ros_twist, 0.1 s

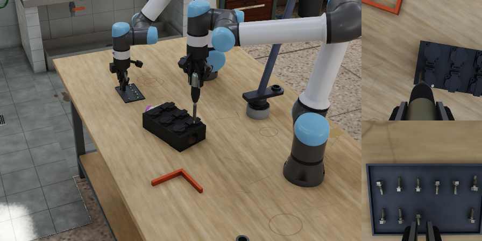R 487 -384 802, 2 1 -100, 0 100 1, 10. L 346 75 1039, 1 2 -100, 46 -89 -1, 34. Camera 1084 1538 1946, -35 -76 -55, -91 41 2

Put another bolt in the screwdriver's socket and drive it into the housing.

right_twist: {linear: {x: 0.000, y: 0.000, z: 0.000}, angular: {x: 0.00, y: 0.00, z: 0.00}}
right_gripper: {position: 0.010}
left_twist: {linear: {x: 0.000, y: -0.004, z: -0.026}, angular: {x: 0.00, y: 0.00, z: 0.00}}
left_gripper: {position: 0.024}
